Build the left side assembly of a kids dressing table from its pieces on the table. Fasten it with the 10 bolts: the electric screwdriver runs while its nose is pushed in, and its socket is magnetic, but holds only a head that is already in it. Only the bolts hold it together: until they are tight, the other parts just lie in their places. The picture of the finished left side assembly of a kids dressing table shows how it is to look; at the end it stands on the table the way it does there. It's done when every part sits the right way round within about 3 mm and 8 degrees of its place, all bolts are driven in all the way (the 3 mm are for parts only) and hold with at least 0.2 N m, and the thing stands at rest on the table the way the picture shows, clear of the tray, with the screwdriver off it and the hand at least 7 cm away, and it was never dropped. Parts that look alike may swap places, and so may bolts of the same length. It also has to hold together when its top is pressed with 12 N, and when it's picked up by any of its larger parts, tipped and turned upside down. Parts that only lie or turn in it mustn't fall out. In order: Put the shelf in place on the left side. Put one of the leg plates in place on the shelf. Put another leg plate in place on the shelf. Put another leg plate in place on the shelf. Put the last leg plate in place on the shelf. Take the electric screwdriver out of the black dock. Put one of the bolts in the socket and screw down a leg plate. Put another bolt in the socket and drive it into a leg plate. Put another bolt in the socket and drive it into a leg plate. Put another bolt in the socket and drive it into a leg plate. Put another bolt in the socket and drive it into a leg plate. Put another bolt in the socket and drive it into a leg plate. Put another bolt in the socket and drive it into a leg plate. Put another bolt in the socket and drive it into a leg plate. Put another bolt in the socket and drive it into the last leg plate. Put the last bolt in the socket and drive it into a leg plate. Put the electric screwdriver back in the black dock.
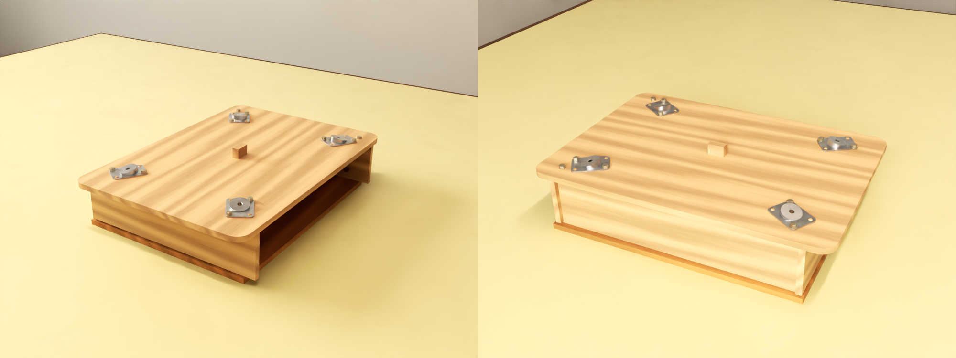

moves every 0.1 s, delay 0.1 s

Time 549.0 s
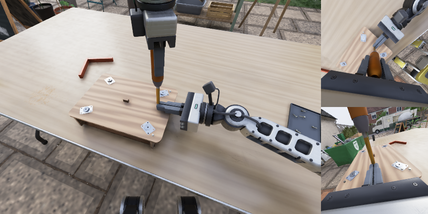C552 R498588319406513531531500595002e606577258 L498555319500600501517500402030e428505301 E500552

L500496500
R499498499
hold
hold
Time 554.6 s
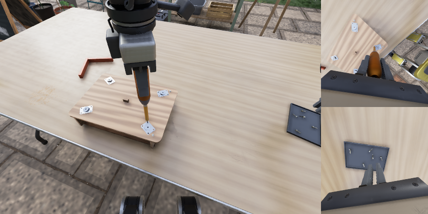C552 R631598322500600501521500598010e627538249 L490557306500600501517500402030e418505298 E500552

R500508500
hold
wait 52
L500500500
L501501500
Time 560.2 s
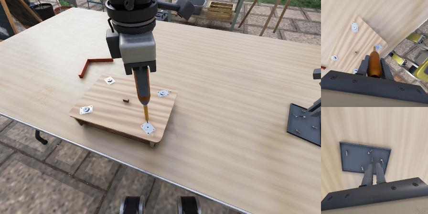C552 R631602322500600501521499598010e627539249 L490557306500600501517501402030e418505298 E500552

L501502500
L501502500
L500501500
L500501501
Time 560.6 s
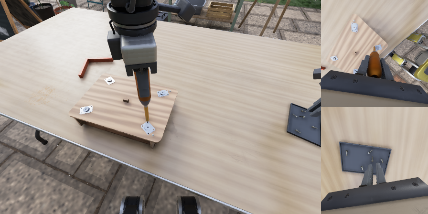C552 R631602322500600501521499598010e627539249 L490558306500600501517501402030e419506298 E500552

L500501502
L498501500
L498501498
L500501497
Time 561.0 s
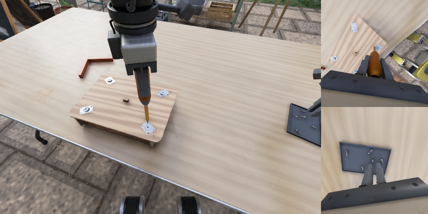C552 R631602322500600501521499598010e627539249 L490558306500600500517500402030e418506298 E500552

L502501498
L503501500499500500500
L502501502
L499499502
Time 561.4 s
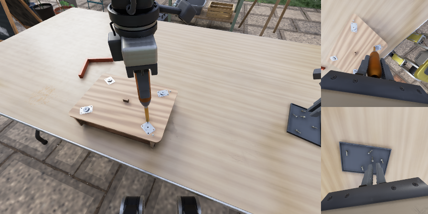C552 R631602322500600501521499598010e627539249 L491559306500600500517500402030e419506298 E500552

L497499501
L497499499
L499499498
L502500498
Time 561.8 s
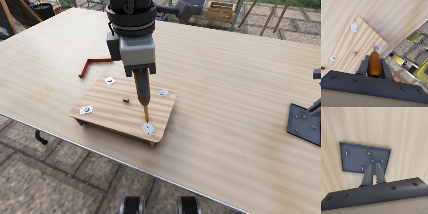C552 R631602322500600501521499598010e627539249 L490559306501600500517500402030e418506298 E500552

L503500499
L502499502
L500499503
L499500501
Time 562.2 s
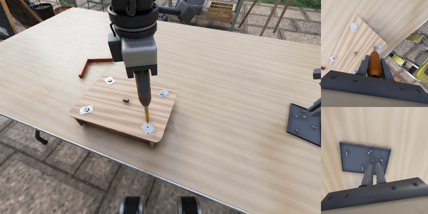C552 R631602322500600501521499598010e627539249 L490559306500600500517500402030e419506298 E500552

hold
L500501499
hold
hold
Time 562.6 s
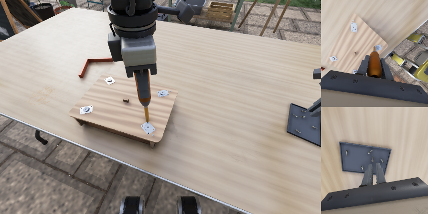C552 R631602322500600501521499598010e627539249 L490559306500600500517500402030e418506298 E500552

hold
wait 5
L500501500
L500504500
L500506500
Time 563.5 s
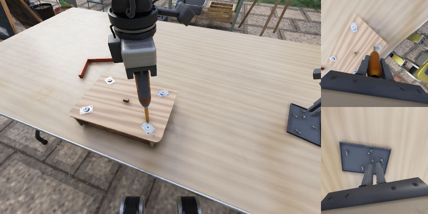C552 R631602322500600501521499598010e627539249 L490560306500600500517500402030e418507298 E500552

L500507500
L500507500
L500506500
hold
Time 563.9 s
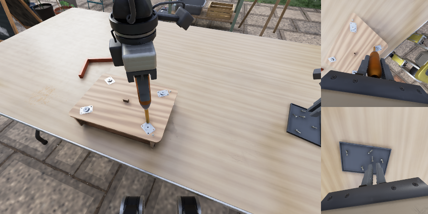C552 R631602322500600501521499598010e627539249 L490561306501600500518500402030e418507299 E500552

hold
hold
L501506500e500508502
hold
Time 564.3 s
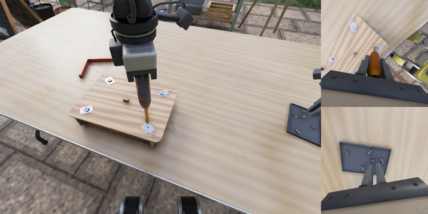C552 R631602322500600501521499598010e627539249 L490561306500600500518500402030e418508299 E500552

L500507500
hold
hold
hold
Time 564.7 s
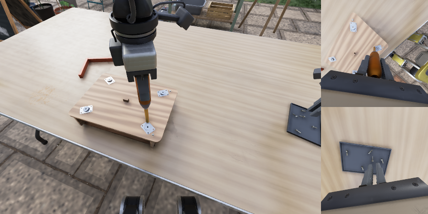C552 R631602322500600501521499598010e627539249 L490561306500600500518500402030e418508299 E500552

hold
L501507500
hold
hold
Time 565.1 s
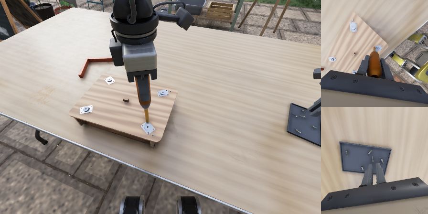C552 R631602322500600501521499598010e627539249 L490561306500600500518500402030e418508299 E500552

L500507500
hold
hold
hold
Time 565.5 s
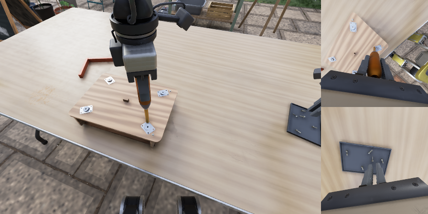C552 R631602322500600501521499598010e627539249 L490561306500600500518500402030e418509299 E500552

L500507500
hold
hold
L501507501
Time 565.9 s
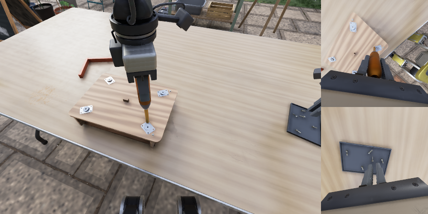C552 R631602322500600501521499598010e627539249 L490561306500600500518500402030e418509299 E500552

hold
L500507500
L500507500
hold
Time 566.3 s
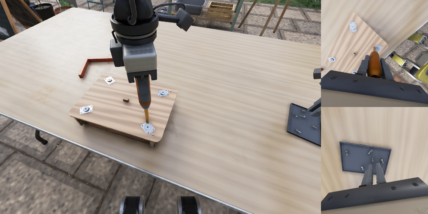C552 R631602322500600501521499598010e627539249 L490562306500600500518500402030e418509299 E500552

hold
hold
hold
L501507500
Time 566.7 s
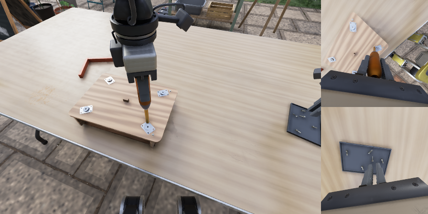C552 R631602322500600501521499598010e627539249 L490562306500600500518500402030e418509299 E500552

hold
hold
hold
hold
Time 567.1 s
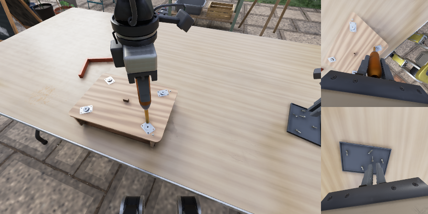C552 R631602322500600501521499598010e627539249 L490562306500600500518500402030e419509299 E500552

L500507500
hold
hold
hold
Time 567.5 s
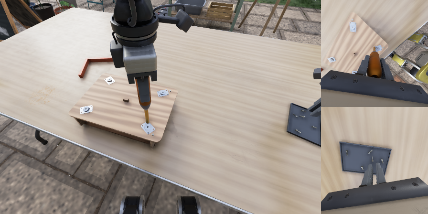C552 R631602322500600501521499598010e627539249 L490562306500600500518500402030e418509299 E500552

hold
hold
L501507500
hold
